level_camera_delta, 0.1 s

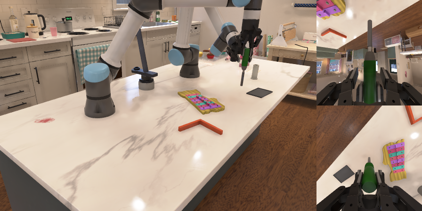R 437 228 1220, 0 100 -1, -99 0 -11, 29. L 434 268 1238, 10 43 -90, 99 0 11, 52. Camera 516, 0 39 92, 100 -1 0

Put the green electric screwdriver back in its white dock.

R500499500500500500471 L502505490499500500497
